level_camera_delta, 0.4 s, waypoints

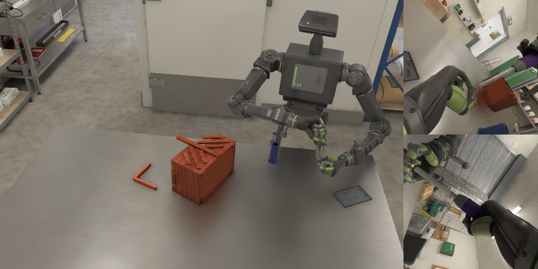R 530 1031 1346, 39 11 -91, 92 -10 38, 0, tips 36 63 103, 20 36 70, 5 35 69, -9 32 64, -21 38 54. L 546 1216 1414, -98 1 19, 19 -9 98, 0, tips 18 -41 105, 20 -53 107, 7 -45 63, -10 -43 56, -22 -42 51. Base. Camera 2090, 1 60 80, 100 -1 0

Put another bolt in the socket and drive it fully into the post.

R500501500501500501500t499502500i502508488m501509490r499511488l501499500 L500498500500500500500t502489493i501511493m500501500r500500500l500500500 B500500500
